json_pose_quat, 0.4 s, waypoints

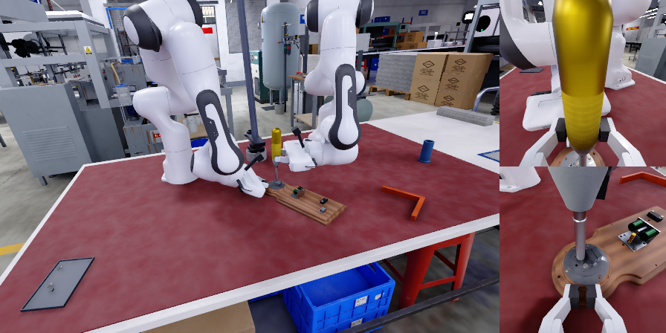R 307 -66 37, 0 88 -47, 100 0 0, 8. L 306 -9 140, -26 -97 1, -97 26 1, 33. Camera 1099 -321 519, -87 22 -44, 28 96 -6
{"right": {"position": [0.307, -0.066, 0.037], "rotation": [0.364, -0.607, -0.605, -0.364], "gripper": 0.008}, "left": {"position": [0.306, -0.009, 0.140], "rotation": [0.566, 0.429, -0.557, 0.430], "gripper": 0.033}}

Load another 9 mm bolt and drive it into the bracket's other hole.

{"right": {"position": [0.308, -0.066, 0.037], "rotation": [0.366, -0.607, -0.604, -0.366], "gripper": 0.009}, "left": {"position": [0.306, -0.009, 0.138], "rotation": [0.564, 0.430, -0.556, 0.433], "gripper": 0.000}}
